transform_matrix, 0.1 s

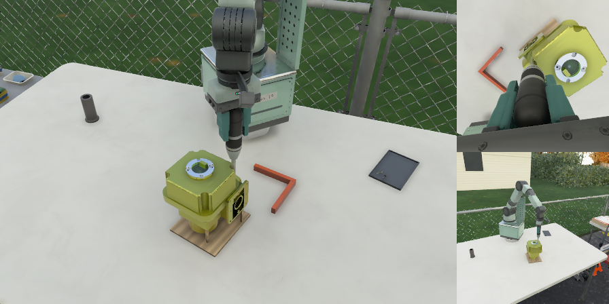R 222 385 299, 0 0 -100, 100 0 0, 35. Camera 514 995 810, -32 -69 -65, -91 42 0
matrix: 0.001 1.000 0.001 0.222 1.000 -0.001 0.000 0.385 0.000 0.001 -1.000 0.299; gripper: 0.035

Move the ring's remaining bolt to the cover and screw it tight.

matrix: 0.001 1.000 0.000 0.222 1.000 -0.001 -0.002 0.385 -0.002 0.000 -1.000 0.296; gripper: 0.000
